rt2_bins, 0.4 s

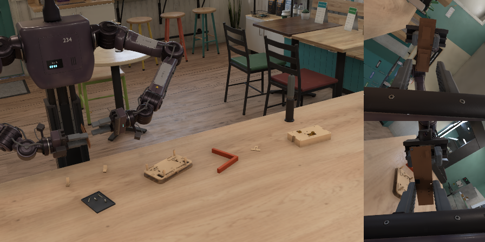R 480 -19 958, 0 100 -5, 47 5 88, 28. L 449 31 977, 6 -100 -4, 50 0 87, 40. Base. Camera 1964 -264 1662, -84 37 -41, 42 90 -5

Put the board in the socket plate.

0 125 132 130 135 133 127 214 129 122 128 128 128 128 162 128 128 128
